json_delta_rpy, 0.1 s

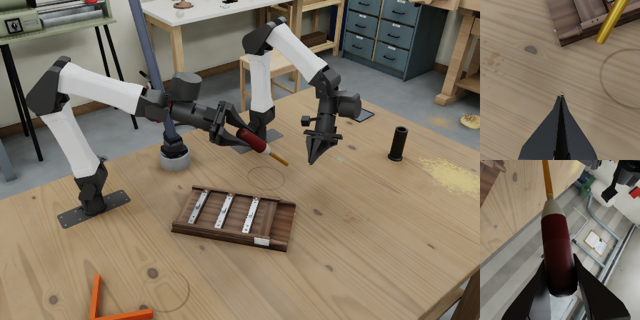R 321 62 233, 72 65 -26, -39 68 61, 35. L 353 271 88, 29 -41 -87, -95 -20 -23, 2. Camera 1027 -464 782, -67 47 -58, 59 81 -2

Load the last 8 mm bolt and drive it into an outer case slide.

{"right": {"grip": 0.40}, "left": {"position": {"x": -3.8, "y": -13.4, "z": 1.6}, "rotation": {"roll": -0.4, "pitch": -0.1, "yaw": -1.8}, "grip": 0.00}}
